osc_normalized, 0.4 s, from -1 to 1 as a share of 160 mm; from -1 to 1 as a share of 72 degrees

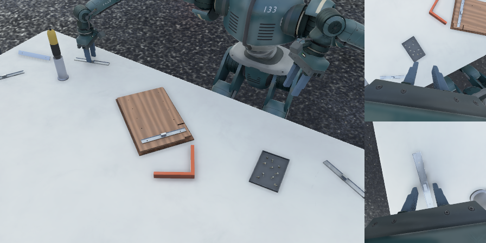R 312 -662 787, 0 0 -100, 95 31 0, 38. L 384 252 1043, 24 -20 -95, -64 -77 0, 35. Base. Camera 1269 422 1692, -62 -38 -68, -53 85 1

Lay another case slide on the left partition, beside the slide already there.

[0.003, -0.005, -0.057, 0.000, 0.000, 0.000, 0.31, 0.000, 0.000, 0.000, 0.000, 0.000, 0.000, 0.35, 0.000, 0.000, 0.000]
